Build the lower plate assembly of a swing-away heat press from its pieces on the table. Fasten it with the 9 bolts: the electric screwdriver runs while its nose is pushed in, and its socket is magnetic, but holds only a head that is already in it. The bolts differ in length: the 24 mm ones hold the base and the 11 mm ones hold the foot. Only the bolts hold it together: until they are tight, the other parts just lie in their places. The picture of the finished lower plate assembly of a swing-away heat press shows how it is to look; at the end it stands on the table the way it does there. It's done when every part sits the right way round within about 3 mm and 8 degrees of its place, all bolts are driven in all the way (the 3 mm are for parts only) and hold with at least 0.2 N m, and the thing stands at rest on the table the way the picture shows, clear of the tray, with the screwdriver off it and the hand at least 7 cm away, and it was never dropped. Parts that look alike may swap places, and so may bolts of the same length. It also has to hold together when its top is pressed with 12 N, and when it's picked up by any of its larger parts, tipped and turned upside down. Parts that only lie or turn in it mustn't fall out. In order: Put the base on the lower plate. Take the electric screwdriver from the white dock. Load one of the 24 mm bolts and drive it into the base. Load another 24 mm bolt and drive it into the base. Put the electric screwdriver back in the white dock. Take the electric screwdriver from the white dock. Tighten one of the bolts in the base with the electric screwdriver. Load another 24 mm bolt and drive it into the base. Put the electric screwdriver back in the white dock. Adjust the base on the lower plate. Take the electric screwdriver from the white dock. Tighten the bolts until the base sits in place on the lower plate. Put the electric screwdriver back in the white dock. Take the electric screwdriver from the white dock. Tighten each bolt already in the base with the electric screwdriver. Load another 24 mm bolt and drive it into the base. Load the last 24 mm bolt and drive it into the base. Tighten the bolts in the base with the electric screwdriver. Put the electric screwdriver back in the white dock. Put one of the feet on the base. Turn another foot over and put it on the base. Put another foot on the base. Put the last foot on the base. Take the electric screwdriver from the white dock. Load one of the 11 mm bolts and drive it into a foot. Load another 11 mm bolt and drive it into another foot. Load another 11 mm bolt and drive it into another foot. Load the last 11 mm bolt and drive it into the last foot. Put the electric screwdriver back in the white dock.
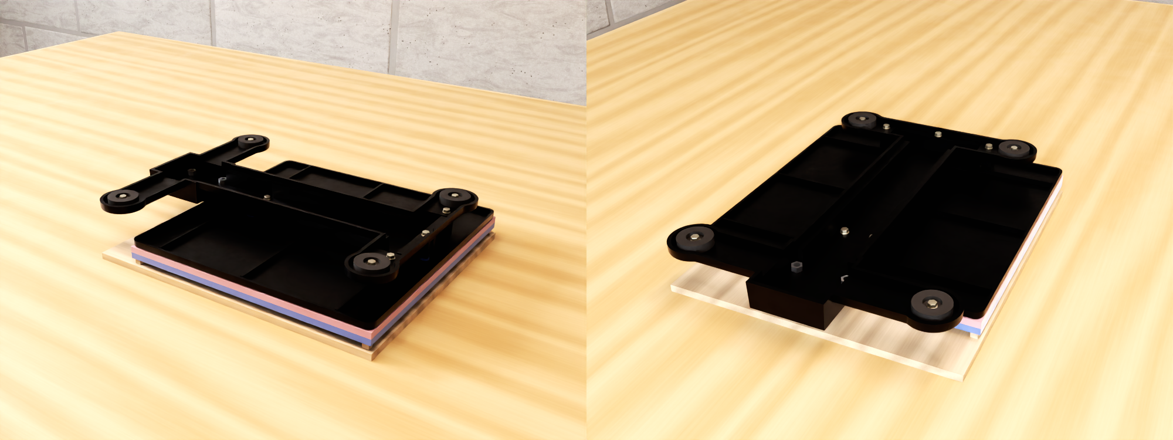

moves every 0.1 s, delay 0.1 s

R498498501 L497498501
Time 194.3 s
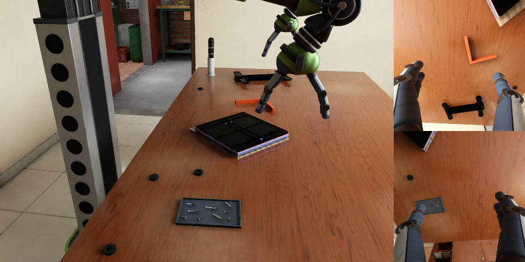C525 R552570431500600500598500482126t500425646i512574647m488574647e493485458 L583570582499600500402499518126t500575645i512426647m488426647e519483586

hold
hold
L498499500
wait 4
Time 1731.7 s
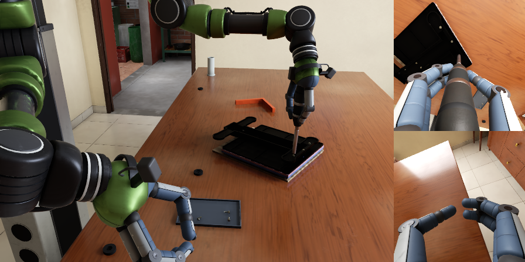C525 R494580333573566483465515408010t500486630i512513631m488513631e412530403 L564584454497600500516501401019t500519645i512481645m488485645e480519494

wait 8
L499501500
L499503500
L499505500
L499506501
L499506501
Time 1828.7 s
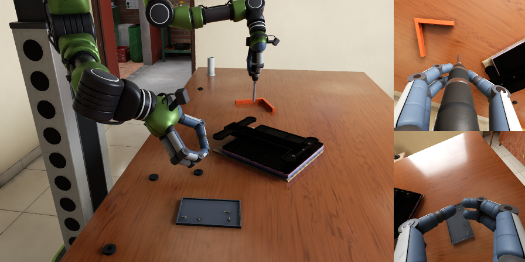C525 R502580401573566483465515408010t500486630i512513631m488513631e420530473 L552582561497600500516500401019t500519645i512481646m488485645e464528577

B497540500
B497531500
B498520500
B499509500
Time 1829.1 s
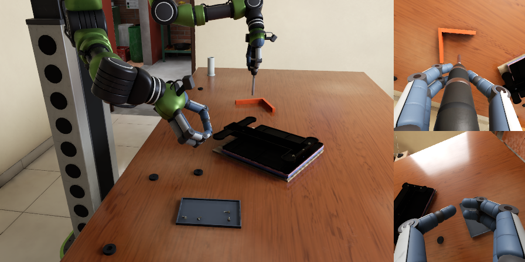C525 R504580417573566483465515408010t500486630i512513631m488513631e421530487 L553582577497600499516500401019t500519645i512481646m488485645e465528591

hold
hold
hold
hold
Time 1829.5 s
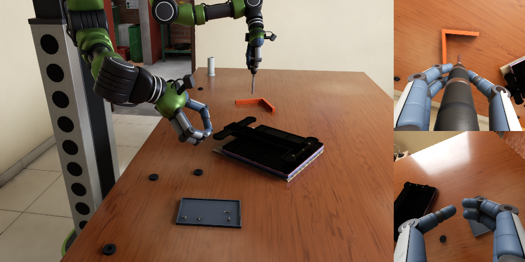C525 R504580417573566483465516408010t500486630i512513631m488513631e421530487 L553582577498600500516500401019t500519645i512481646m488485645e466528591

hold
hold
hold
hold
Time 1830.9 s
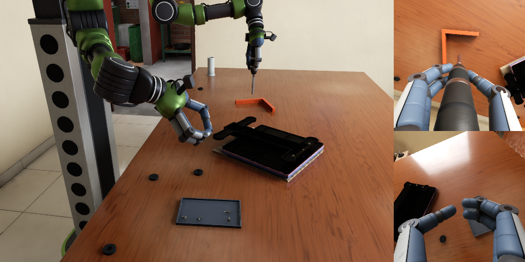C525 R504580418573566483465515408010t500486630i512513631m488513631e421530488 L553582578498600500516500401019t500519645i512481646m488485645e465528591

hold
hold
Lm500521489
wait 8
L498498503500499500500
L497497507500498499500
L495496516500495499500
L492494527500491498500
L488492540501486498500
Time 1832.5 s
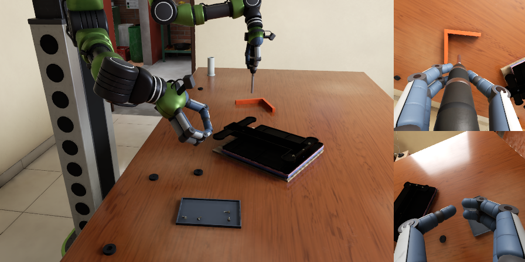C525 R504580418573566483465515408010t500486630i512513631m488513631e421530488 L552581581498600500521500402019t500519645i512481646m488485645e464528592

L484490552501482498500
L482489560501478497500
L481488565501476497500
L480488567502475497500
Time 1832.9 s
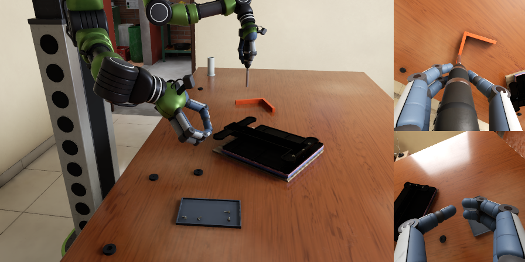C525 R503580418573566483465515408010t500486630i512513631m488513631e421530488 L548579598501600500541499409019t500519645i512481646m488485645e456529593

L480487569502475498500
L479487570502474499500
L479486570501474499500
L479486570501475499500
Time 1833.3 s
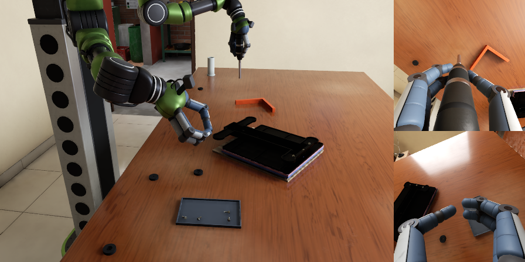C525 R504580418573566483465515408010t500486630i512513631m488513631e421530487 L542575620503600502564499423019t500519645i512481646m488485645e452530594

L479486570501475499500
L478486570502475499500
L478486570502476499500
L478486570502476499500
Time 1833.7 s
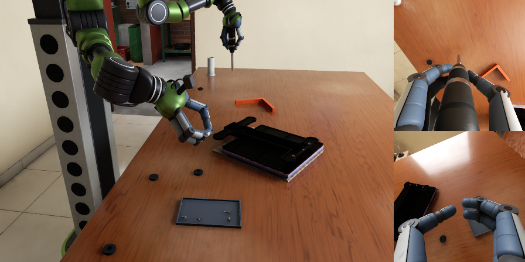C525 R504580418573566483465515408010t500486630i512513631m488513631e421530487 L535571641504600503582499443019t500519645i512480646m488485645e453530596

L478486570501477499500
L479486571501478500500
L479486571500479500500
L479486571500479500500
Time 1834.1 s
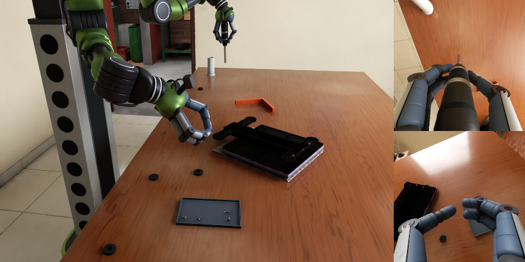C525 R504580418573566483465515408010t500486630i512513631m488513631e421530487 L529567663503600504593498464019t500519645i512480646m488485645e456529603

L479487570500480500500
L480487570499481501500
L480487569498481501500
L481487569498482501500
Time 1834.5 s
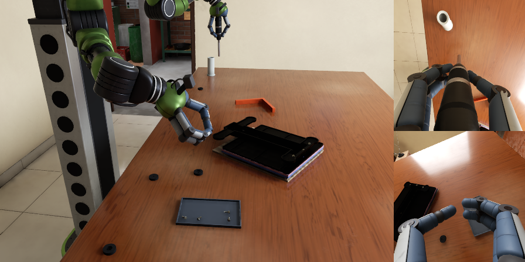C525 R504580418573566483465515408010t500486630i512513631m488513631e421530487 L523564685502600503599498484019t500519645i512480646m488485645e460526614

L481488567497483501500
L482491561497485502500
L484496552497488502500
L487502540497491501500
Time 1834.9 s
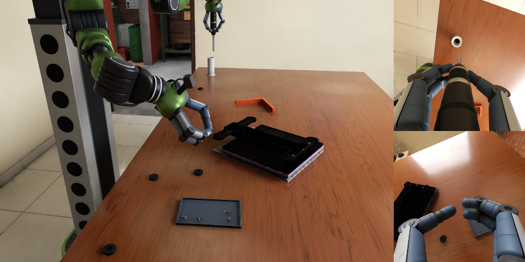C525 R504580418573566483465515408010t500486630i512513631m488513631e421530487 L517562704500600499600500501019t500519645i512480646m488485645e463520628

L491506527498494501500
L494508515
L496507507
L498505502501499500500
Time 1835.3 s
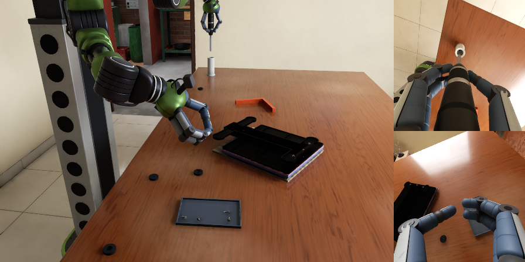C525 R504580418573566483465515408010t500486630i512513631m488513631e421530487 L515565711499600497600501506019t500519645i512480646m488485645e464517633

hold
hold
hold
hold
hold
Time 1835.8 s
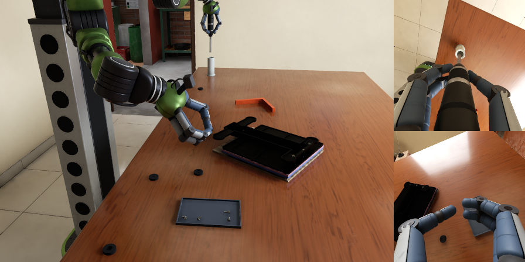C525 R504580418573566483465515408010t500486630i512513631m488513631e421530487 L515566712499600498600501507019t500519645i512480646m488485645e464517633

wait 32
L499499499
L499500499
L499503499
L500505499
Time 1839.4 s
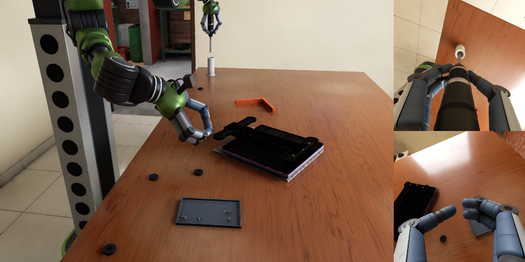C525 R504580418573566483465515408010t500486630i512513631m488513631e421530487 L515566712499600498600501507019t500519645i512480646m488485645e464517633

L500510499
L501514499
L501519499
L500524499
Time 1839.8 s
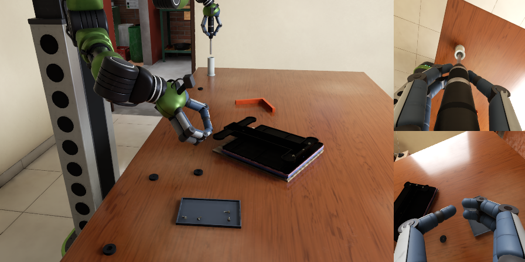C525 R504580418573566483465515408010t500486630i512513631m488513631e421530487 L516569712499600498600501507019t500519645i512480646m488485645e464517633

L499527500
L499530499
L499531499
L499532499
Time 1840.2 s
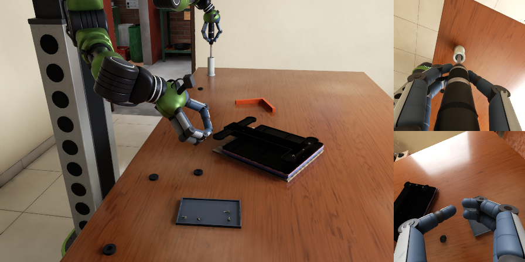C525 R504580418573566483465515408010t500486630i512513631m488513631e421530487 L516579712499600497600501507019t500519645i512480646m488485645e464517634

L499529499
L499526499
L498519499
L498513499
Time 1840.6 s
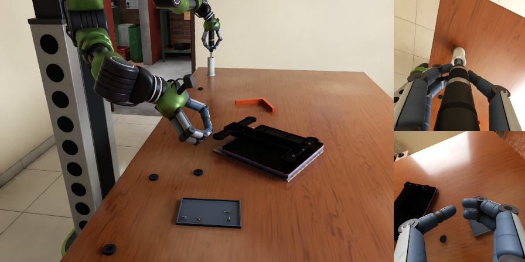C525 R504580418573566483465515408010t500486630i512513631m488513631e421530487 L516588712499600497600501507019t500519645i512480646m488485645e465516635

L498507499
hold
hold
hold
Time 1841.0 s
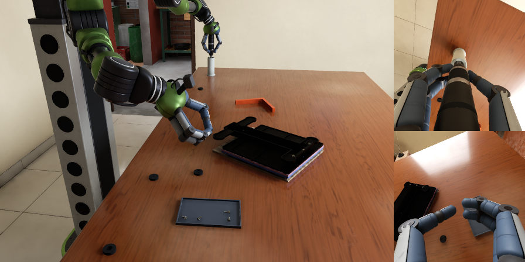C525 R504580418573566483465515408010t500486630i512513631m488513631e421530487 L516592712499600498600501507019t500519645i512480646m488485645e465516635

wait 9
L499499499
L499500499
L499502499
L499502499
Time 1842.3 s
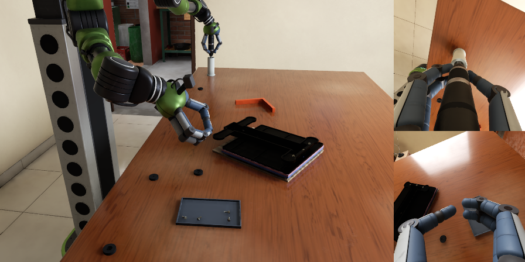C525 R504580418573566483465515408010t500486630i512513631m488513631e421530487 L516592712499600498600501507019t500519645i512480646m488485645e465516635

L499503499
L499503499
L499503499
L499503499
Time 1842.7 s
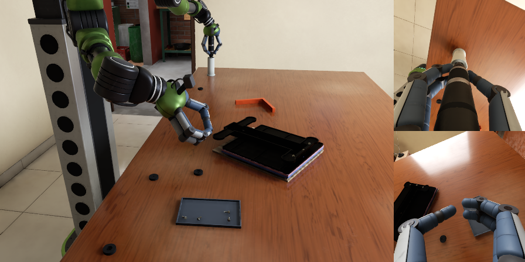C525 R504580418573566483465515408010t500486630i512513631m488513631e421530487 L516594712499600498600501507019t500519645i512480646m488485645e465516636

L499503500
L499503500
L499503500
L498503499
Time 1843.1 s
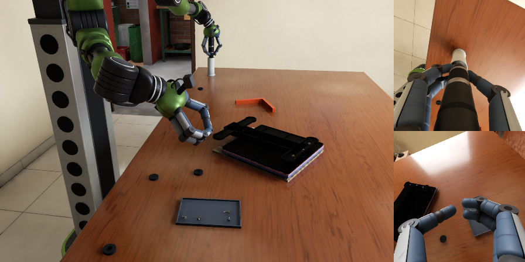C525 R504580418573566483465515408010t500486630i512513631m488513631e421530487 L516596712499600498600501507019t500519645i512480646m488485645e465515636

L499503499
L499497499
hold
hold
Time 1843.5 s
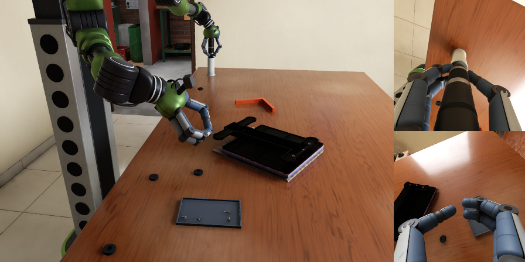C525 R504580418573566483465515408010t500486630i512513631m488513631e421530487 L516596712499600498600501507019t500519645i512480646m488485645e465515636

hold
hold
hold
hold
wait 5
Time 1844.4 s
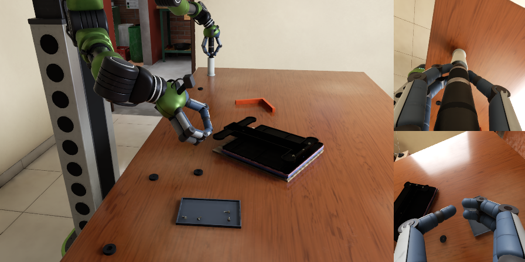C525 R504580418573566483465515408010t500486630i512513631m488513631e421530487 L516596712500600498600501507019t500519645i512480646m488485645e465516636

L499499500
L499500500
L499501500
L499503500
L499504500
L499504500
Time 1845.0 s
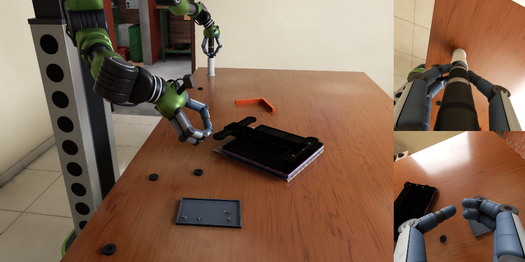C525 R504580418573566483465515408010t500486630i512513631m488513631e421530487 L516596711499600497600501507019t500519645i512480646m488485645e466515637

L499504501
L499498500
L499497501
hold
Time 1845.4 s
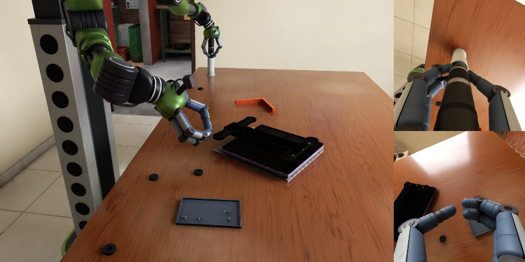C525 R503580418573566483465515408010t500486630i512513631m488513631e421530487 L516597711499600498600501507019t500519645i512480646m488485645e466515637

hold
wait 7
L499499501t500479491i500519493m500514494
Lt500495499i500505499m500504499
Lt500501500i500499500m500499500
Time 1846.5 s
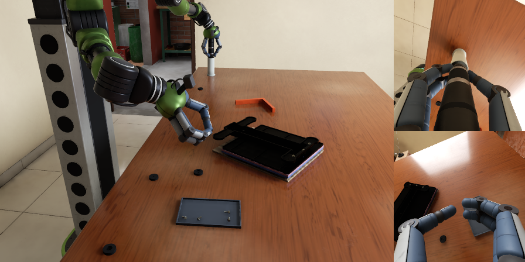C525 R504580418573566483465515408010t500486630i512513631m488513631e421530487 L516597711499600497600501507020t500520645i512480646m488484646e466515637

Lt500502500i500498500m500498500
hold
L499499501
Lt500505499i500496499m500495499
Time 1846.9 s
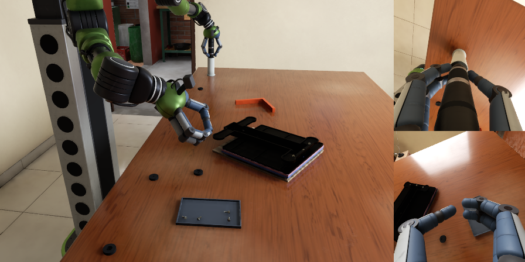C525 R504580418573566483465515408010t500486630i512513631m488513631e421530487 L516597712500600498600501507026t500522646i512477646m488481646e466515637

Lt500508500i500492500m500491500
Lm500490500
Lt500504500i500497500
Lt500505500i500496500m500493500
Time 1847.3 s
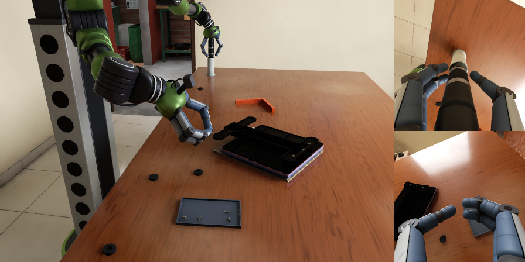C525 R504580418573566483465515408010t500486630i512513631m488513631e421530487 L516597712500600498600501507041t500529645i512471646m488472646e466515637

Lt500508500i500493500m500492500
hold
Li500496501
hold
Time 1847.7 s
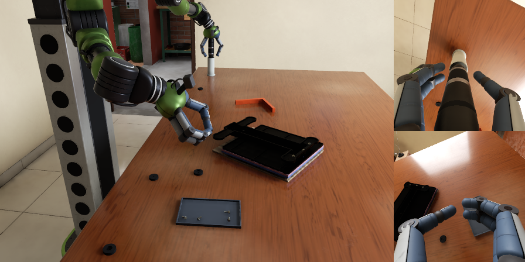C525 R504580418573566483465515408010t500486630i512513631m488513631e421530487 L516597712500600498600501507056t500537645i512464647m488464646e466515637

hold
L499499499t500503500i500497500m500497501
L499497499
L499492499t500505500i500494500m500495500
L499485499t500507500i500493500m500493500
L499476500t500505500i500495500m500495500
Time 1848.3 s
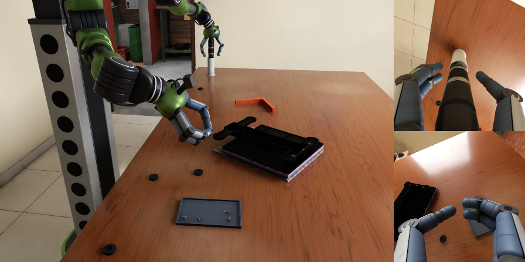C525 R504580418573566483465515408010t500486630i512513631m488513631e421530487 L516595712500600498600501507066t500542645i512459647m488459647e465516636

L498465499t500510500i500490500m500490500
L499455500t500505500i500495500m500495500
L499447499t500511500i500489500m500489500
L499443499t500505500i500495500m500495500
